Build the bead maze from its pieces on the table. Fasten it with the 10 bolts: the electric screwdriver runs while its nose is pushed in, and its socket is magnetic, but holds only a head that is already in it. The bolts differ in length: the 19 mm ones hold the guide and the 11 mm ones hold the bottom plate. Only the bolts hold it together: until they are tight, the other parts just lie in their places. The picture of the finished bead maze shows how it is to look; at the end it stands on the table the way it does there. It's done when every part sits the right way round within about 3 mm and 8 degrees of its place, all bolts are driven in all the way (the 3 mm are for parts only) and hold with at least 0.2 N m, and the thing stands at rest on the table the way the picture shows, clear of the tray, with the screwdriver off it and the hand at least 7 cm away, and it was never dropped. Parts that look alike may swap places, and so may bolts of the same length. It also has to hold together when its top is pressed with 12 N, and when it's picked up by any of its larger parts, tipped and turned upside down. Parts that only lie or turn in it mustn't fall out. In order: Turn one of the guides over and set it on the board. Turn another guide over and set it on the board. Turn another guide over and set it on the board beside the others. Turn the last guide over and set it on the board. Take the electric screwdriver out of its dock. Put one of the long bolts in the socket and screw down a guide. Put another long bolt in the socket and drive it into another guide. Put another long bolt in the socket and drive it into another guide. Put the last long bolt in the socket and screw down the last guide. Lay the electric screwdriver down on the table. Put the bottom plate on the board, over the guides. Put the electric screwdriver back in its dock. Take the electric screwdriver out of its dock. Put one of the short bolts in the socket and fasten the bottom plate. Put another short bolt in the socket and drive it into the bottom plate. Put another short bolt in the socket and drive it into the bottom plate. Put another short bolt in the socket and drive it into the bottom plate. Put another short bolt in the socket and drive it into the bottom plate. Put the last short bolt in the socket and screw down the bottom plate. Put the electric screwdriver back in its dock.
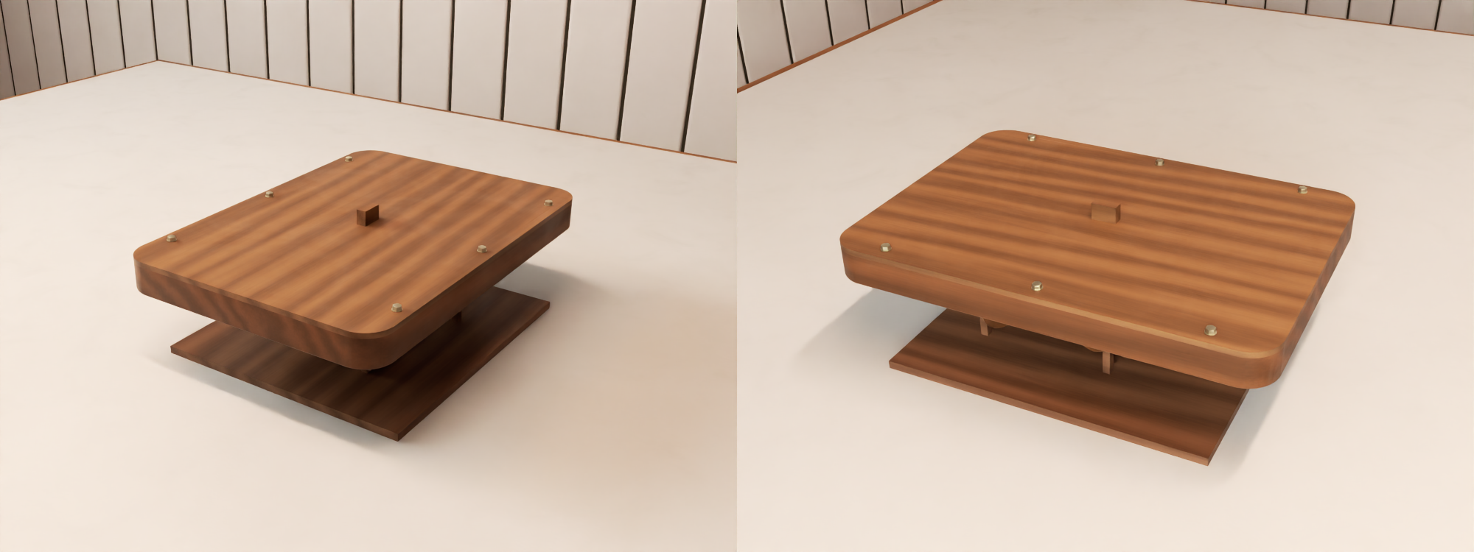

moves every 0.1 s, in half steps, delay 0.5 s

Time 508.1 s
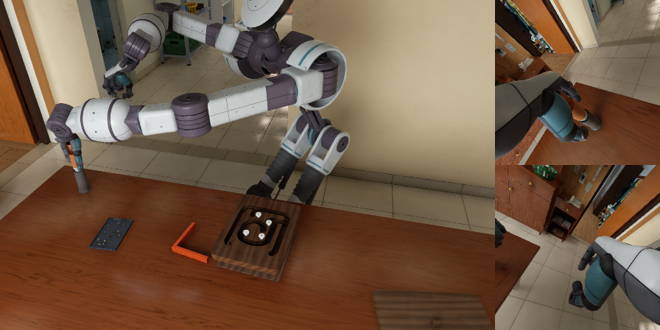C535 R366676633500600500408500540016t524533633i526584635m509554592e405621737 L335711565503600496562495422064t521484653i533400655m509400654e457644527

L499508502
L500508500
L501508498
L500500500
hold
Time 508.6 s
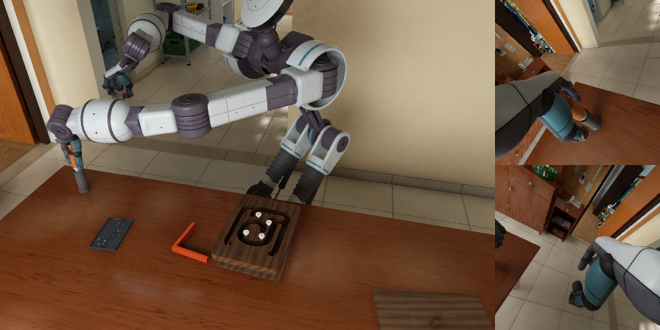C535 R366676633500600500408500540016t524533633i526584635m509554592e405621737 L335712565503600496562495422064t521484653i533400655m509400654e457644527

hold
hold
hold
hold
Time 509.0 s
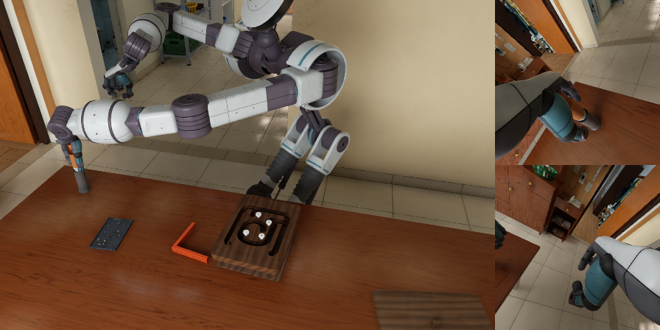C535 R367676634500600500408500540016t524533633i526584635m509554592e405621737 L335713566502600496562496422064t521484653i533400655m509400654e457645527

hold
Lt500497500i500503500m500503500
Lt500495500i500505500m500505500
Lt500495500m500505500
Lt500496500i500505500m500505500
Lt500496500i500505500m500505500
Li500505500m500505500
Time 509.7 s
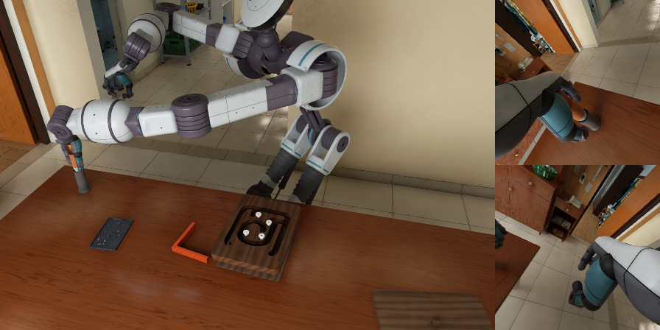C535 R366676633500600500408500540016t524533633i526584635m509554592e405621737 L335712566503600496562495422064t521484653i533400655m509400654e457645527

Lt500496500i500505500m500505500
Lt500496500i500505500m500505500
Lt500496500i500506500m500505500
Lt500496500i500506500m500505500
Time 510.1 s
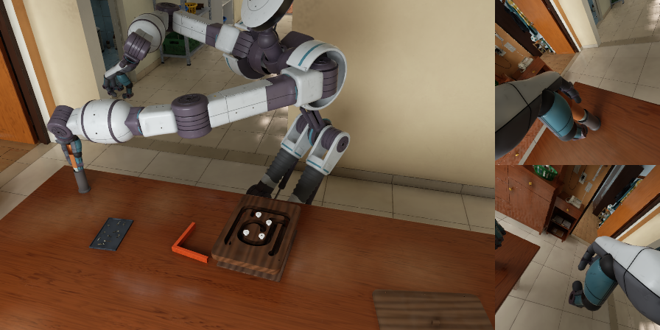C535 R366676633500600500408500540016t524533633i526584635m509554592e405621737 L335712566503600496562495422053t522479653i533406655m509406654e457645527

Lt500496500i500506500m500505500
Lt500496500i500506500m500505500
Lt500496500i500500499m500499500
Lt499496500m500499500
